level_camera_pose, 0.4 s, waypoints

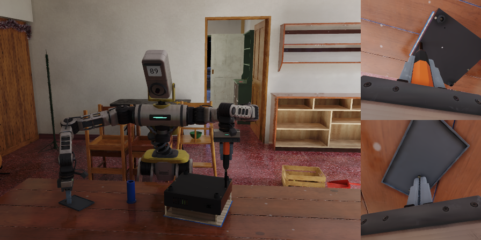R -543 686 1363, 0 100 -1, 26 0 -97, 2. L 197 437 1271, 1 100 -1, -100 1 7, 27. Base. Camera 702, 0 21 98, 100 1 0
R364672591500600499526500403002 L549609568501600499400501507027 B500500500

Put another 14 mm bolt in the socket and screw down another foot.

R364672591500600499526499403000 L549609567500600500400500508008 B499500500
